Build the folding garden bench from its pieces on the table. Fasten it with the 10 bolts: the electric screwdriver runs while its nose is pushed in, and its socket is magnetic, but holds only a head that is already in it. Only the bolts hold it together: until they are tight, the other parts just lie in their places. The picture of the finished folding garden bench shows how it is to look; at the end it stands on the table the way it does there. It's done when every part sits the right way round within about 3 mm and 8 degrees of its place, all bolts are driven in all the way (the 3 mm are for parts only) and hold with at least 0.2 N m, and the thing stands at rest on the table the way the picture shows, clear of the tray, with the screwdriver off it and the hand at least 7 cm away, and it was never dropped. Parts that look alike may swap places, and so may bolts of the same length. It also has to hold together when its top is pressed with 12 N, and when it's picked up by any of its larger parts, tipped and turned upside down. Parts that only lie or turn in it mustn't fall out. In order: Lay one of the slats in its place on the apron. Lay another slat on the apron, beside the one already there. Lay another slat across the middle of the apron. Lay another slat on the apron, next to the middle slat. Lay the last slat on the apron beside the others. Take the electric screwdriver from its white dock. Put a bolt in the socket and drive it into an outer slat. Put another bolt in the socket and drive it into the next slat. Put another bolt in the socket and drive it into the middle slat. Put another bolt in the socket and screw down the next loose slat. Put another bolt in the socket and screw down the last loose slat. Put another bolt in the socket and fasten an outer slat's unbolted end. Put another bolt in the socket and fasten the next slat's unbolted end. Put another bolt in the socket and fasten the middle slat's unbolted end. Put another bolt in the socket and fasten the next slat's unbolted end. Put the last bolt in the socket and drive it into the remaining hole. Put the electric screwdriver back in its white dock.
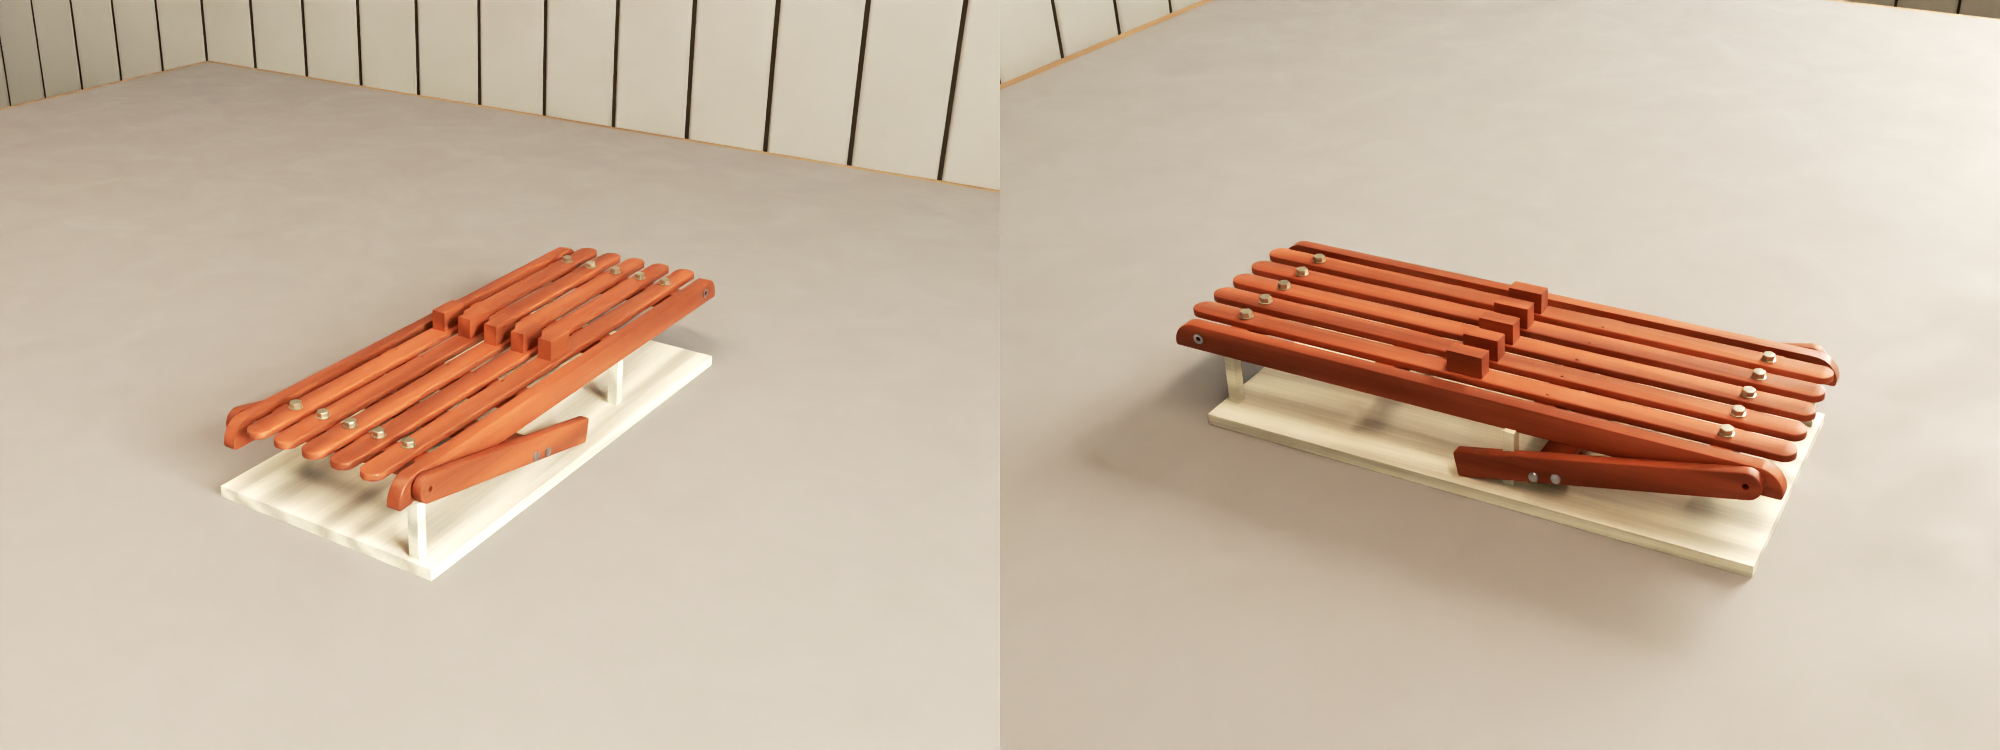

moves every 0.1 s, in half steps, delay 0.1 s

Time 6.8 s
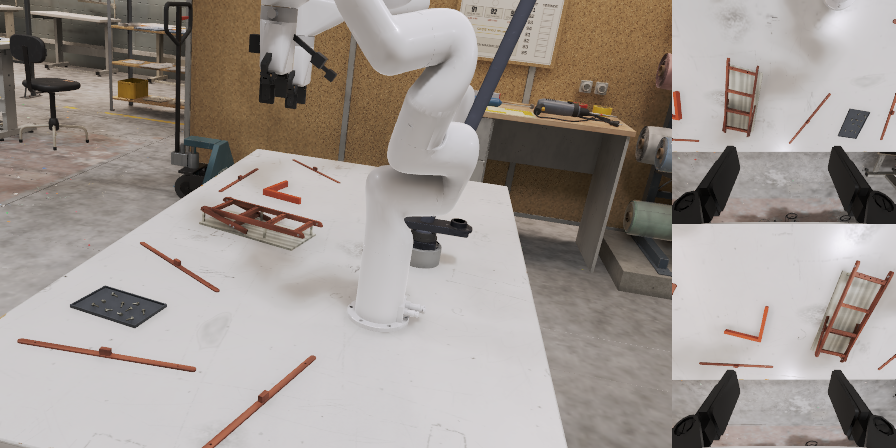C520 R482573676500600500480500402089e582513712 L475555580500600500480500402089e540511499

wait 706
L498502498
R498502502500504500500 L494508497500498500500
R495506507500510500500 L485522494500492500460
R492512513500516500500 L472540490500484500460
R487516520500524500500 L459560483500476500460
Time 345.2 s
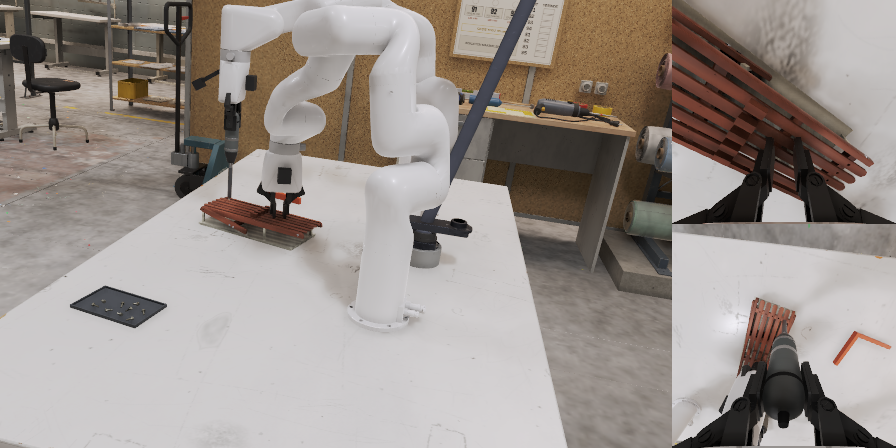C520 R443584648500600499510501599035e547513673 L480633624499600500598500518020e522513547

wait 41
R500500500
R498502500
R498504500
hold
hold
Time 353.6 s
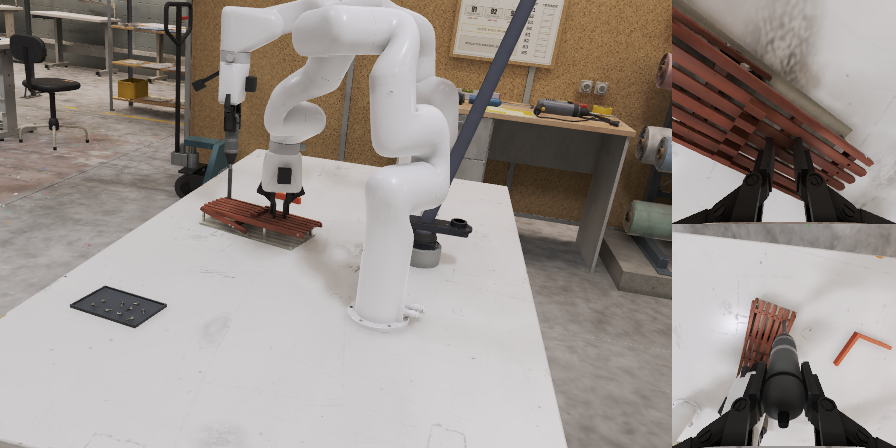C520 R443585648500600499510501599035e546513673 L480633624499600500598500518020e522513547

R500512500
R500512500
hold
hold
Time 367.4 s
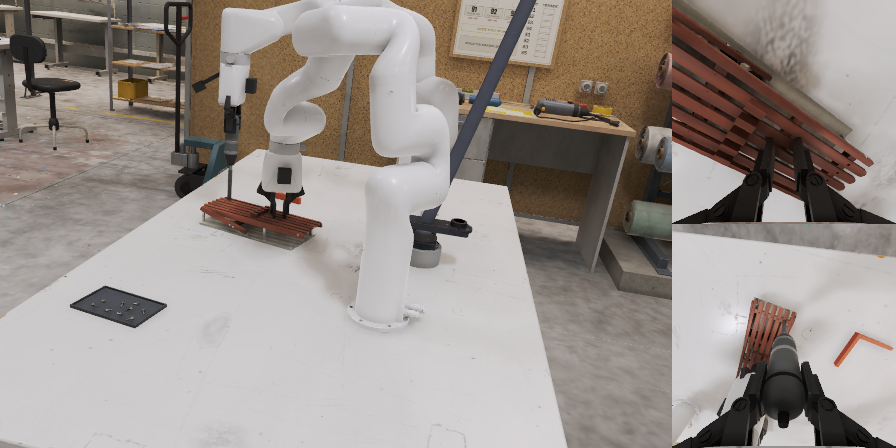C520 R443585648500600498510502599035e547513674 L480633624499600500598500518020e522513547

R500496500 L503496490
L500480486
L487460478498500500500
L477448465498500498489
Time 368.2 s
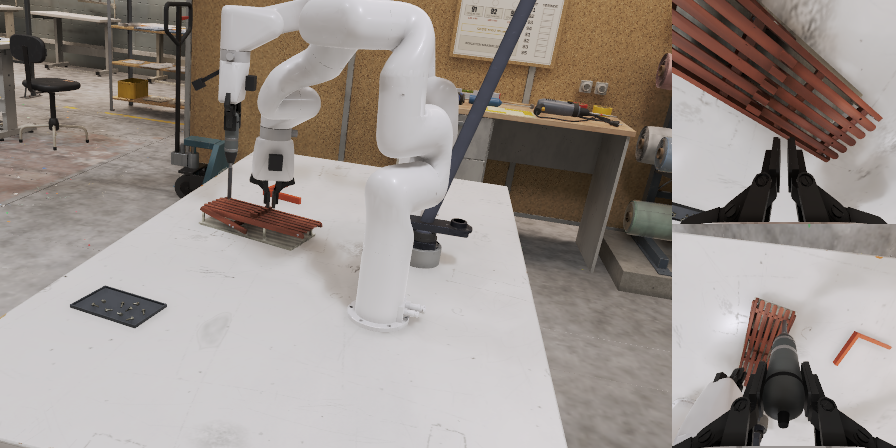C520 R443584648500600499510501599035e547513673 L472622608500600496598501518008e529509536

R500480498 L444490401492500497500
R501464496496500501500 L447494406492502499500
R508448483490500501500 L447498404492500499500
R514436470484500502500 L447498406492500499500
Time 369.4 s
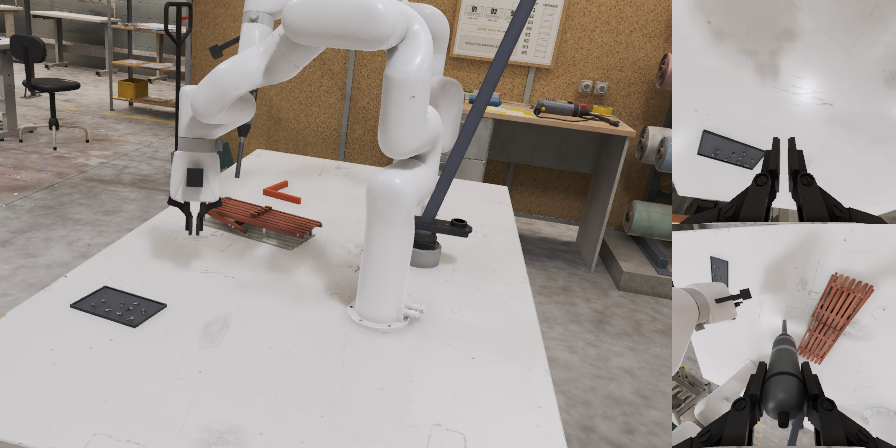C520 R459558612496589455509545589035e560508681 L436622544504598479599500517008e522509530

R535498402470500504500 L446518402492500499500
R530510409472500504500 L447522404492502499500
R520518427476500501500 L445526405492502501500
R511520446482500502500 L447534410492500501500
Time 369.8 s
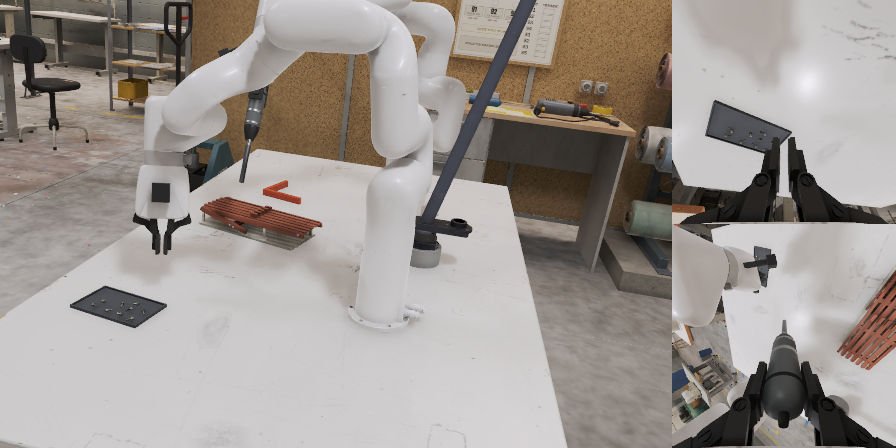C520 R465559595494580440508560580035e563508681 L426626526505596474599499516008e512513530

R502516469490502501500 L454542417492500499500e443528510
R502512484 L462548430494500499500
L473546453496502501500
R500498498 L484542470
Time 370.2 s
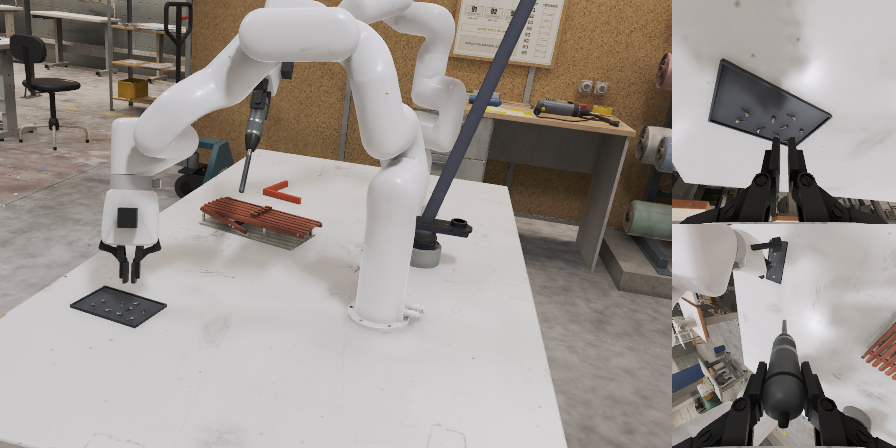C520 R466562588493576436508564576035e563508680 L416636508506595469599499516008e500519532

R500498500498500500500 L492532487498500502500
L498518498
L498506502
hold
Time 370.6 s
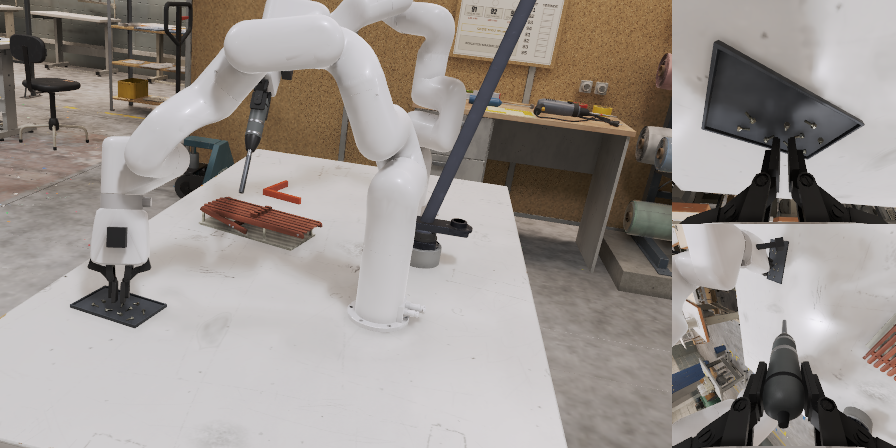C520 R466562588493576436508565576035e563508680 L415641507505595468599500517008e497521532

L500502500
hold
hold
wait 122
L500500502500504500500
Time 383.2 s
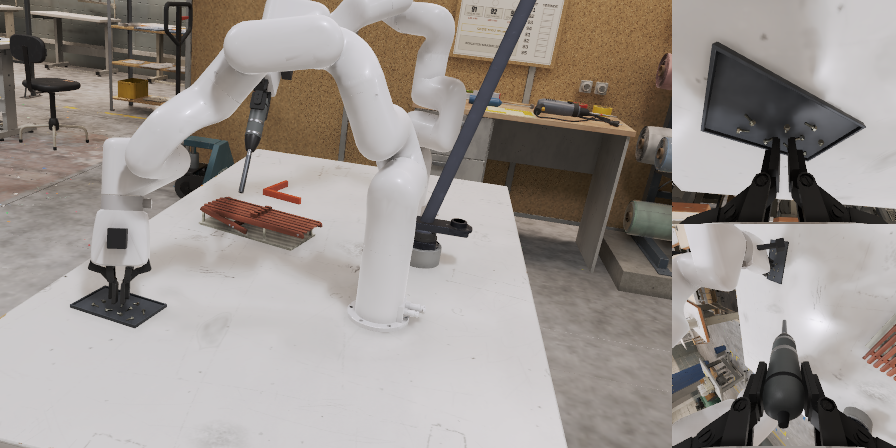C520 R466562588493576436508565576035e563508680 L415641507505595468599500516008e497521532

L502502502500514500500
L505504503500518500500
L502508502500512500500
L500508500
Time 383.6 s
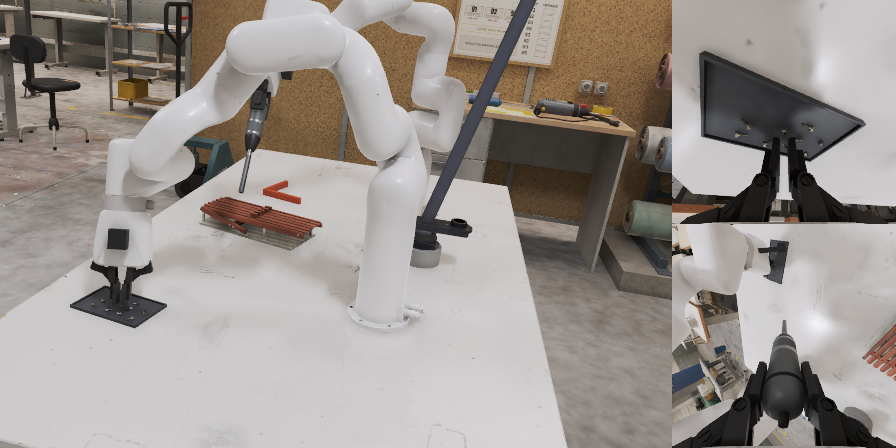C520 R466562588493576436508565576035e563508680 L416642507502595468600500507008e498520532

L502508498
L500506498
L500506500
L500506500
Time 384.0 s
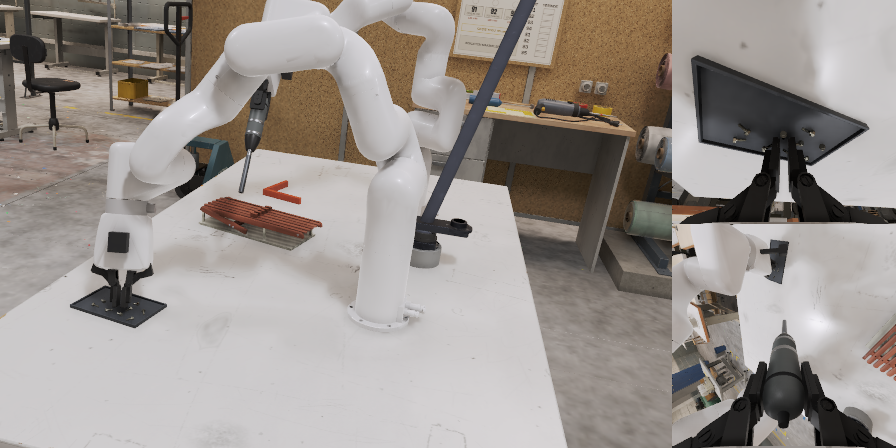C520 R466562588493576436508565576035e563508680 L416643507502595468600500507008e497521532

hold
L500502500
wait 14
L500502500500500500495
hold
hold
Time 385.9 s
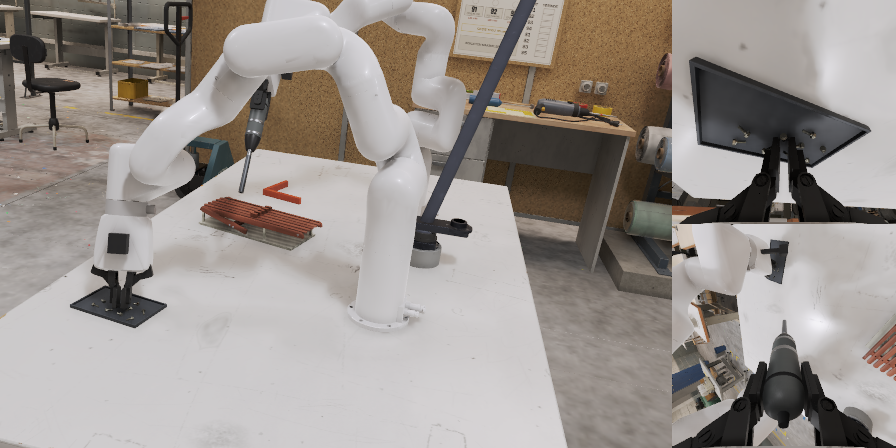C520 R466562588493576436508565576035e563508680 L416644507502595468600500507003e497521532

hold
hold
hold
hold
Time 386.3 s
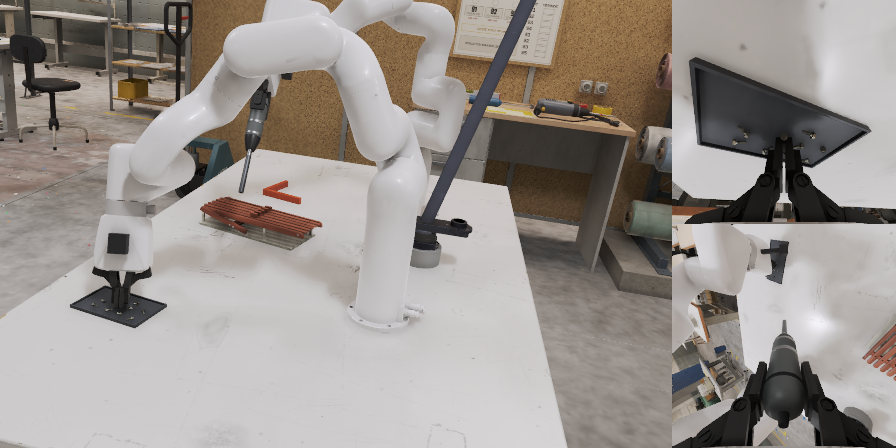C520 R466562588493576436508565576035e563508680 L416644507502595468600500507002e497521532

hold
L500500500
hold
L500498500
L500494500
L500488500
L498486500
L500488500
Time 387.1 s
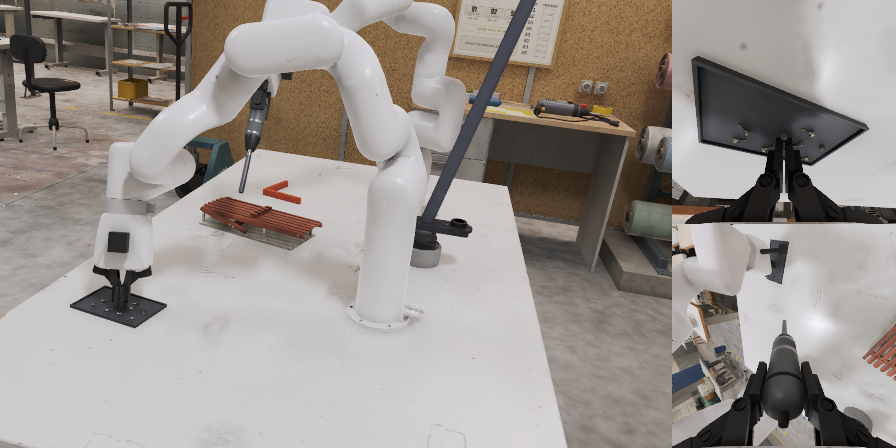C520 R466562588493576436508565576035e563508680 L416642507502595468600500507002e498520532

L500490500
hold
hold
L500498500
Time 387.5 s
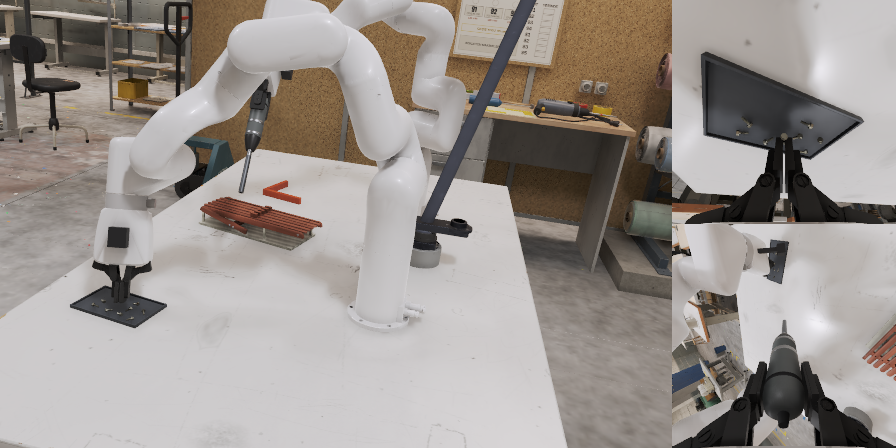C520 R466562588493576436508565576035e563508680 L416640507502595468600500507002e499519531

hold
hold
hold
hold
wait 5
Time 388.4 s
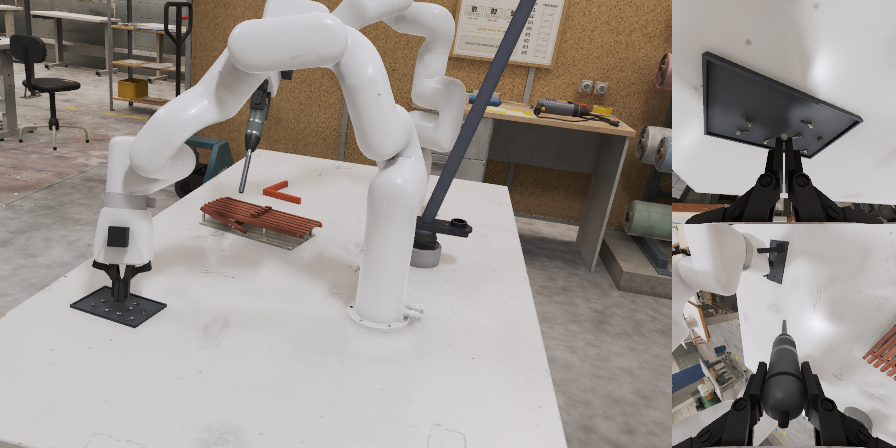C520 R466562588493576436508565576035e563508680 L416640507502595468600500507002e499519531

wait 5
L500498500
L500494500
L502478502504500501500
L509460507508502501500
L522438513515500504500
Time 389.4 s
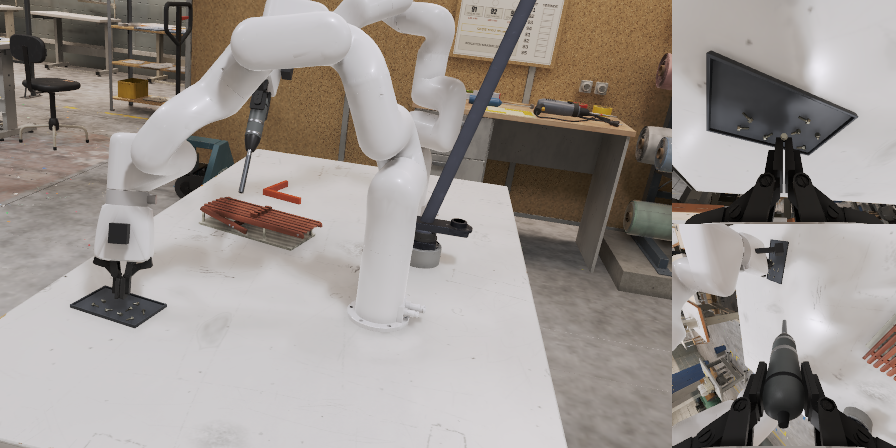C520 R466562588493576436508565576035e563508680 L417634508501596472600501506002e502517530

L538428525523500503500
R500498500 L549422532527500504500
L560428542529502506500
L573438549531502506500
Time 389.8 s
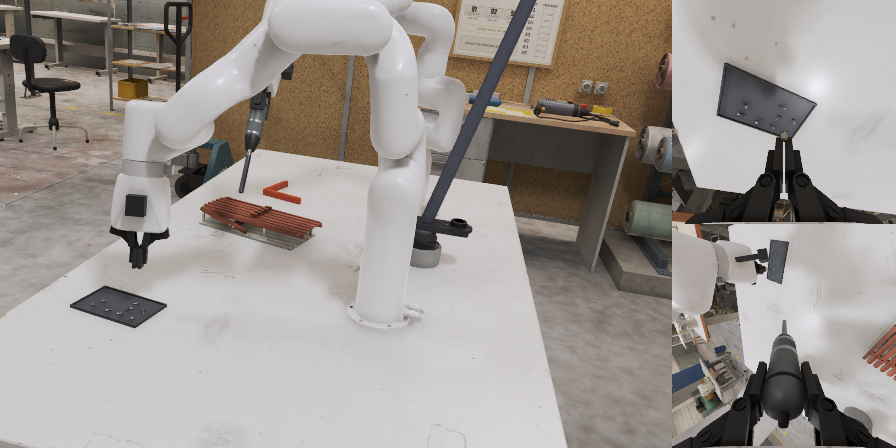C520 R466562588493576436508565576035e563508680 L428619516496599491600505506002e521509525

L580448552531502504500
L584462557531500504500
L585472561531500506500
L590482567531502504500
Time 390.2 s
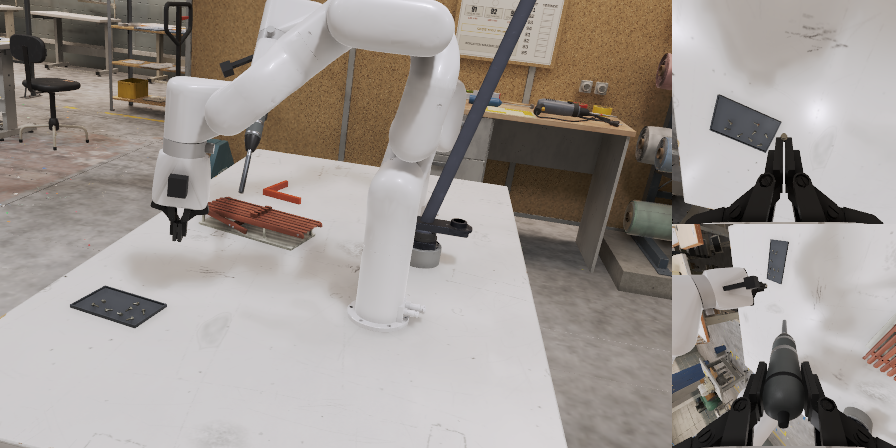C520 R466562588493576436508565576035e563508680 L444611526492599510600507507002e545507519

L586488569531502504500
L576492568529502504500
L561490564527500504500
L544488555520500501500
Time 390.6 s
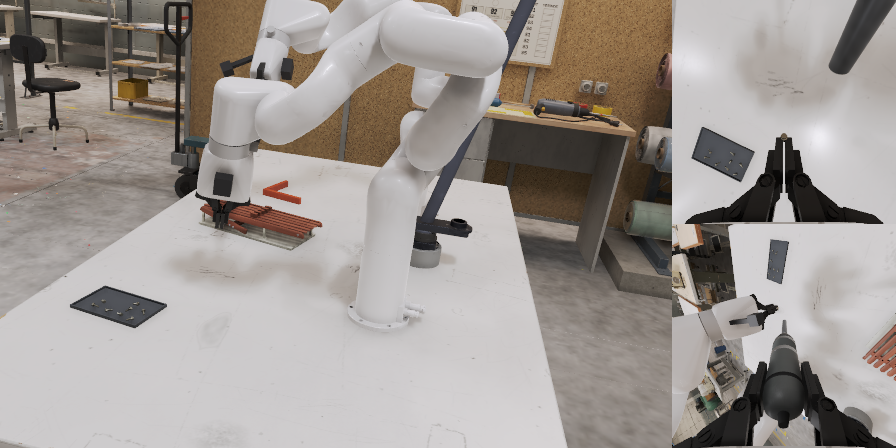C520 R466562588493576436508565576035e563508680 L459609540488595529599510507002e565512513

L525484539512500500500
L513486524
L504492512
L501496506502502500500
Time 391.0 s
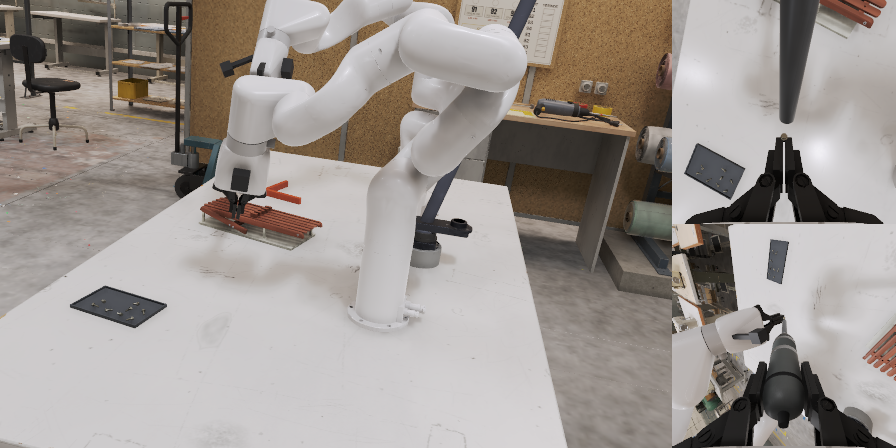C520 R466562588493576436508565576035e563508680 L463606546488593534599510508002e570515511

hold
hold
hold
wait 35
L501494504
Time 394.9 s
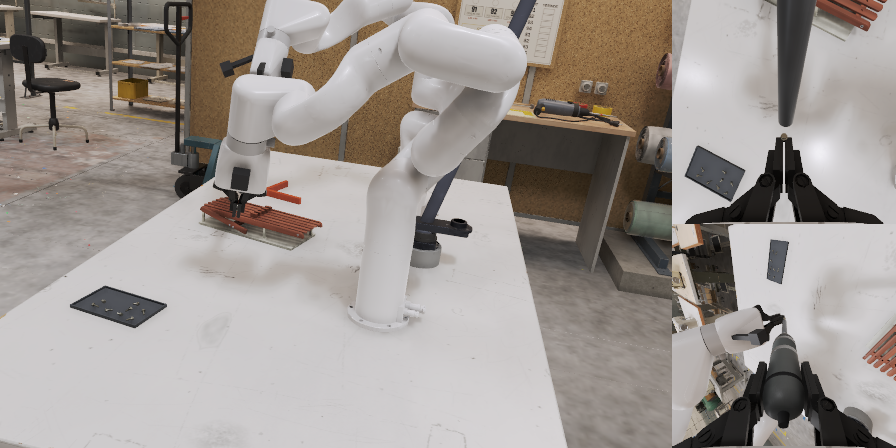C520 R466562588493576436508565576035e563508680 L463606547488593535599510507002e569515510

L501488510
L500484512498500500500
L500484512
L500484512498498500500
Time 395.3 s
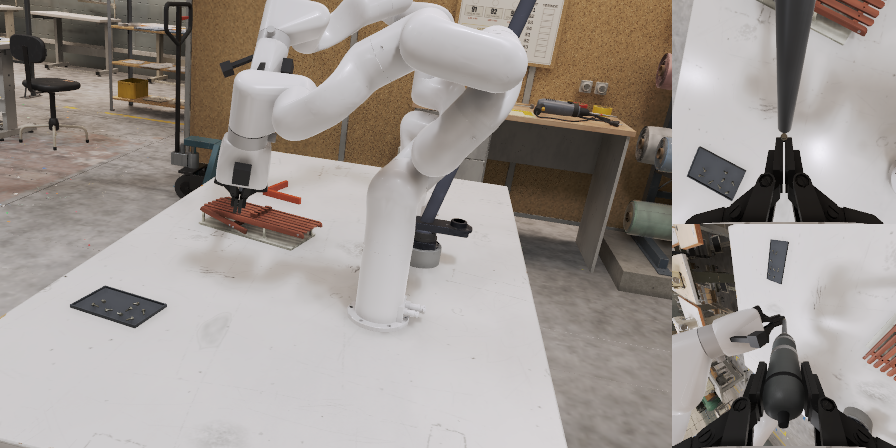C520 R466562588493576436508565576035e563508680 L463603549488593534599510507002e570515510

L502486512
L503488510498500500500
L501488506
L501494504
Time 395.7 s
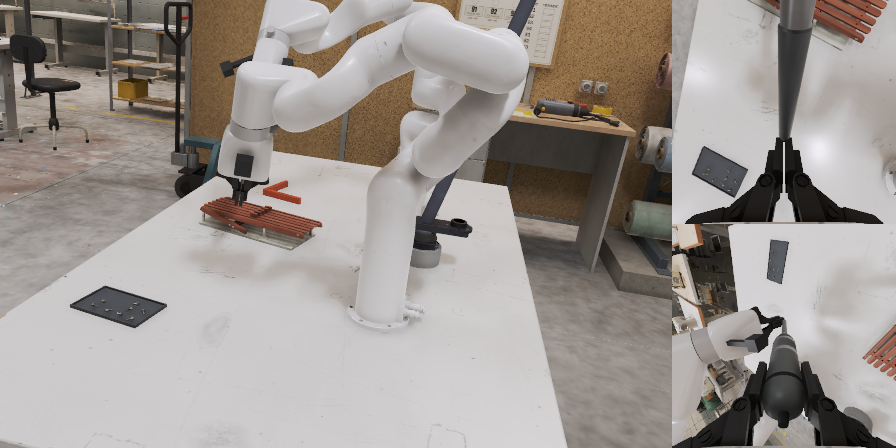C520 R466562588493576436508565576035e563508680 L464601551488594533599510508002e572516510

L499494504
hold
hold
hold
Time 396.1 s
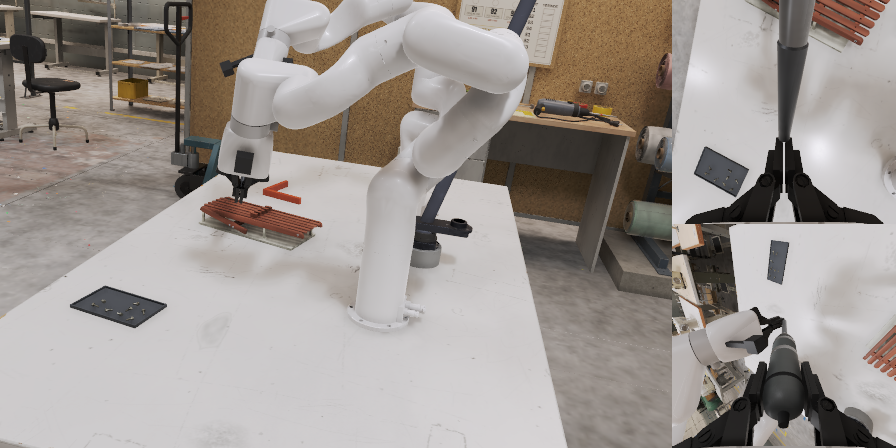C520 R466562588493576435508565576035e563508680 L463600551488594533599510507002e572516510

hold
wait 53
L500500502500500500504
hold
hold
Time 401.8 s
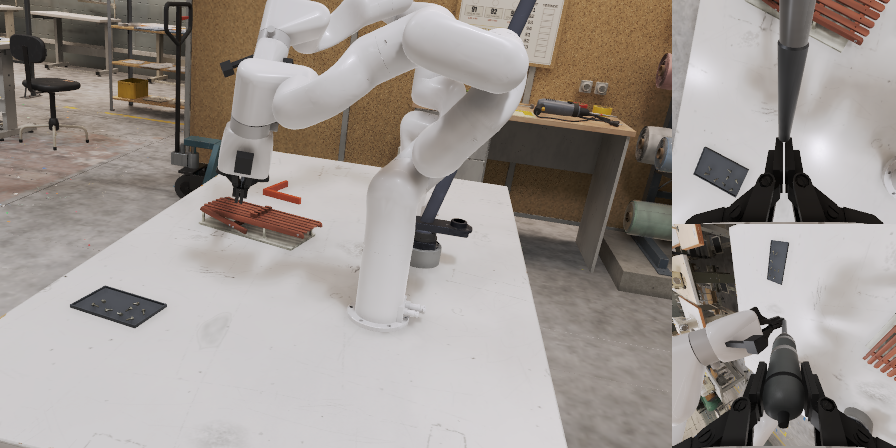C520 R466562588493576436508565576035e563508680 L463600551488594533599510507005e572516510

R500496502
R499490506
R496484519502500500500
R493478535508500499500
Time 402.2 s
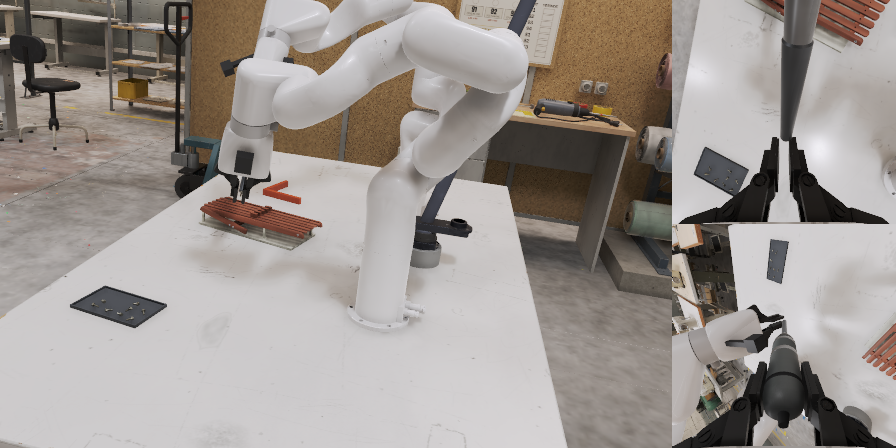C520 R466561590494577436508564576035e563508681 L463600551488594533599510507010e572516510

R487474556514500498500 L500504498
R479476571520500497500 L497508496
R467486587526500497500 L492520501498496500500
R458498594530500496500 L485530512496494499510
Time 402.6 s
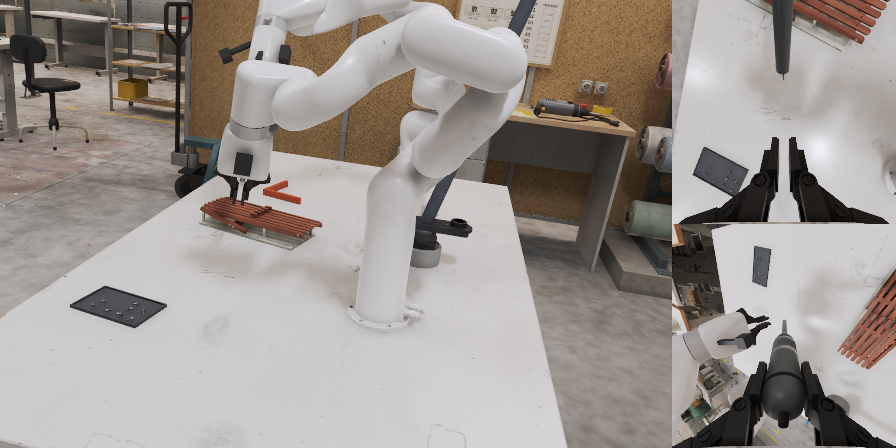C520 R461557607495587451510550586035e562508681 L462603552487594532599510509010e570515511

R456512593530500496500 L484538534494492497500
R454518591530500498500 L480538557492488497500
R452524591532500498500 L487534582489486495500
R453530587532500496500 L497526597489484495500
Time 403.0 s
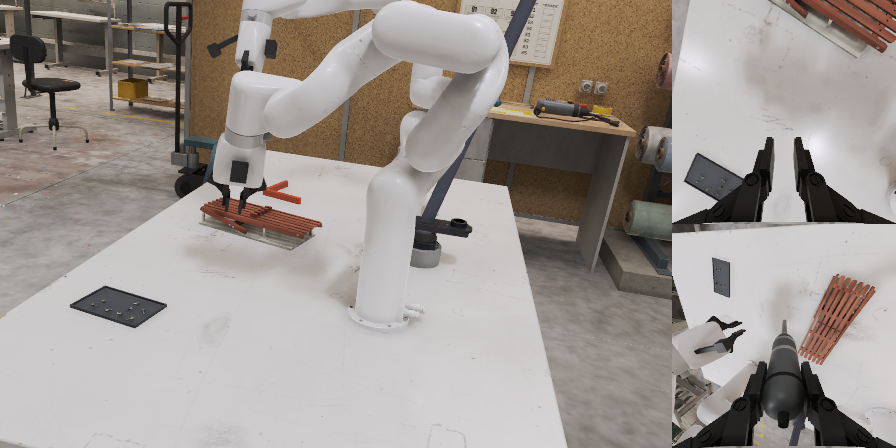C520 R452561625497596471510529595035e555509678 L459610565489596524598507517020e558510516

R455540583532500496500 L507520608487484496500
R454548581530500496500 L513518611487484494500
R464552563528500496500 L519516608489484493500
R471556550524500497500e472514475 L525516610489484493500
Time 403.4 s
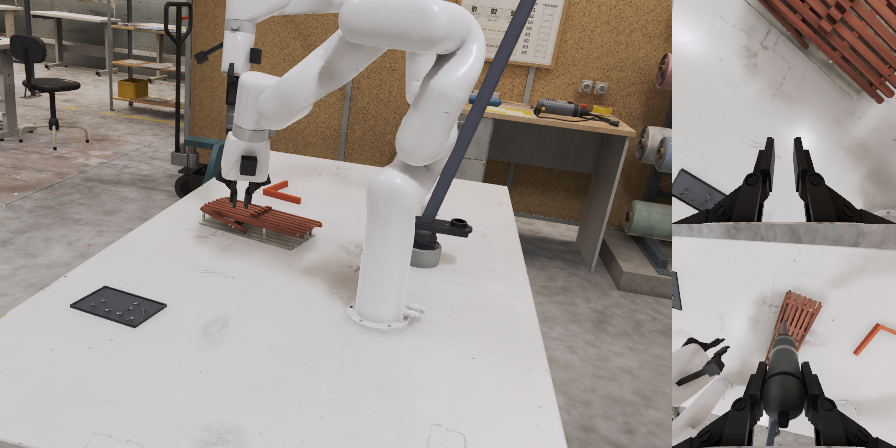C520 R443571641500600492511508599035e547512674 L462614588491599514596505528020e546507524

R482546529516498500500 L530516603489484495500
R490536515510498501500 L535518606491484493500
R497522505504500499500 L541526595491484491500
R500512500 L545532593491484491500
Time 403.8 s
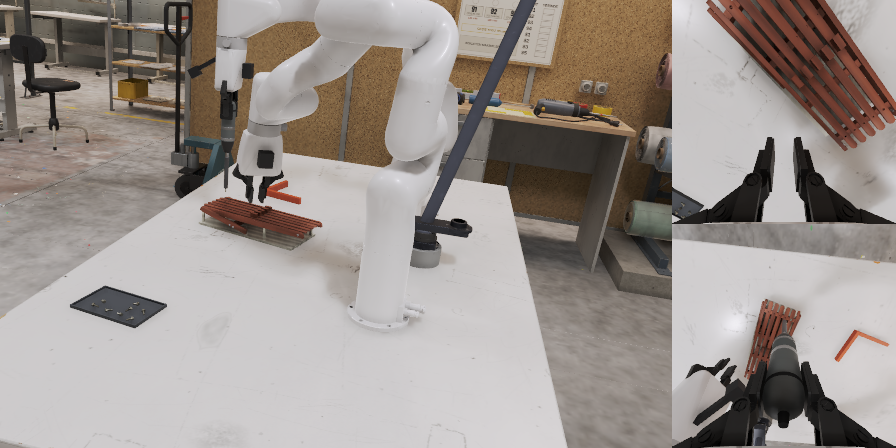C520 R441578644501600498511502599035e544514672 L470619609496600506592502539020e533508533

L545538577491486493500
L541544563493486495500
L532544540495490495500
R500498498 L521538523497494496500
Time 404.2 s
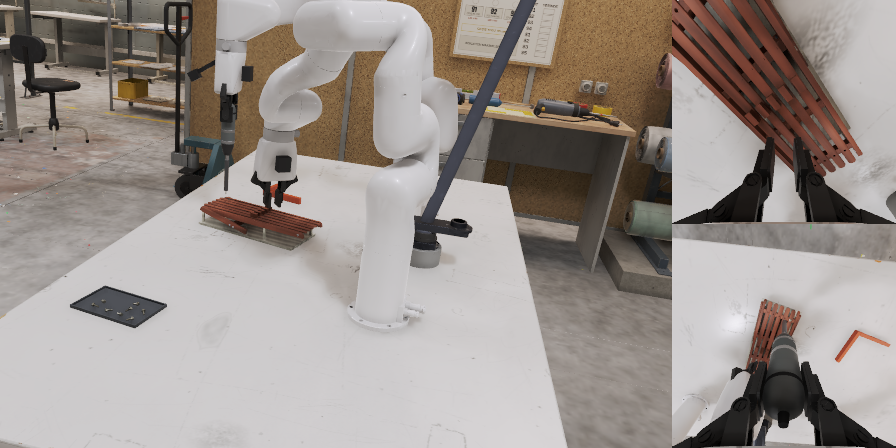C520 R441578644501600498511502599035e544514671 L477627620499600501589500546020e522511541

R500498498502500500500 L507524509
L505512503500498500500
L500508500
L502510500
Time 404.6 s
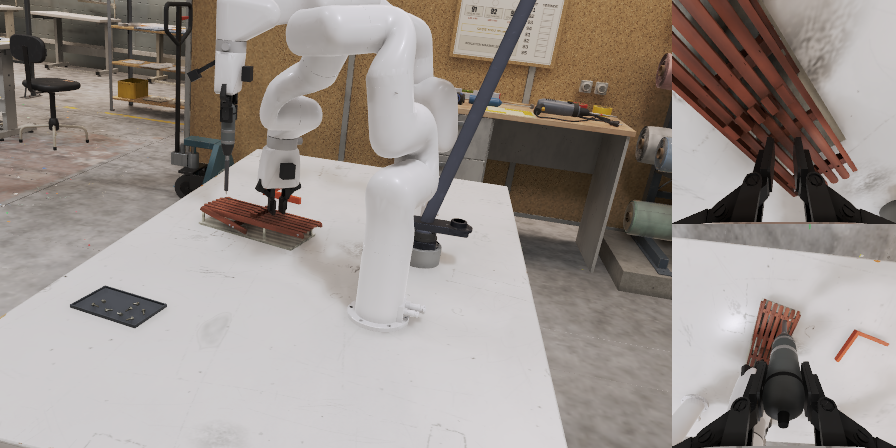C520 R441578644501600499511501599035e544514671 L478631622500600500588500548020e519512543

L500512498
L500512498
L500512498
L500508500
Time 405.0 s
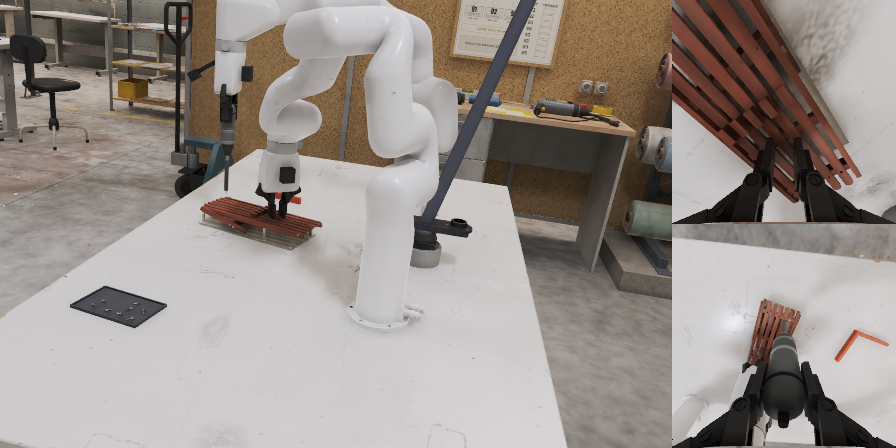C520 R441578644501600499511501599035e544514671 L478633621500600500588500548020e518513544

L502508498
L503512494
hold
L503514494
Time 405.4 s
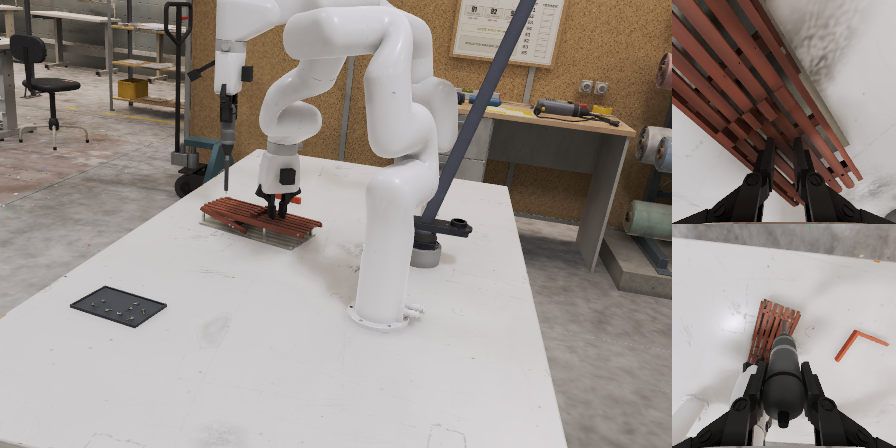C520 R441578644501600499511501599035e544514671 L478633621499600501588500548020e518513544

hold
hold
hold
hold
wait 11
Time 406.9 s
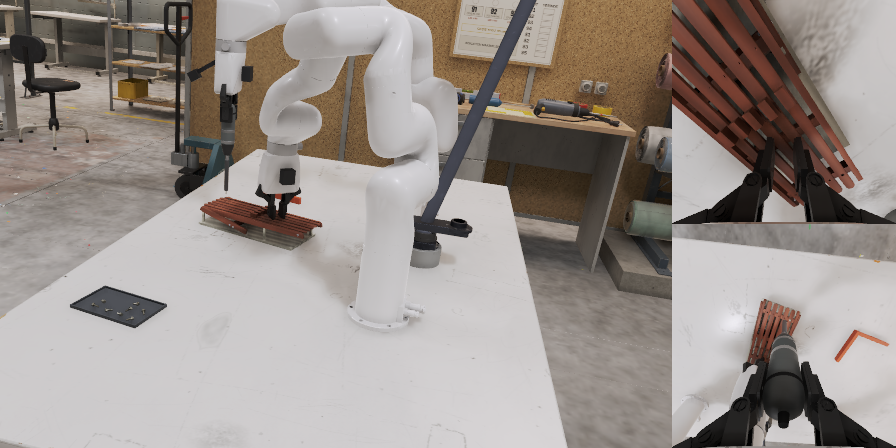C520 R441578644501600499511501599035e544514671 L478633621499600501588500548020e518513544

hold
hold
hold
hold
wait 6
